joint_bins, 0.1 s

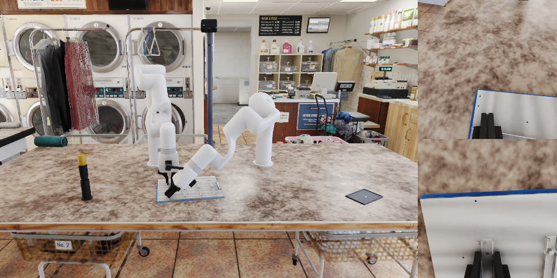R joints 58 0 -38 156 0 25 -165, 376 -209 34, 0 0 -100, -11 99 0, 11. L joints 9 56 42 105 7 -7 -56, 526 -186 39, 19 -70 -69, -97 -26 -1, 0. Camera 1715 -6 627, -96 0 -27, 0 100 0

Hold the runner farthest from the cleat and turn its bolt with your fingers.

128 128 128 128 128 128 128 0 130 127 126 128 130 126 130 0
